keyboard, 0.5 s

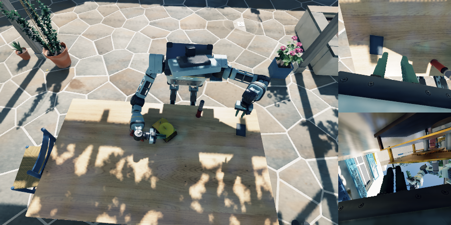R -31 1342 557, 97 22 4, -4 -1 100, 6. L 514 1148 644, -1 99 -15, -95 3 30, 30. Base. Camera 2187, 0 86 50, 100 0 0

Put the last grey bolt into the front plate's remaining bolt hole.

R> f3 s1 x6
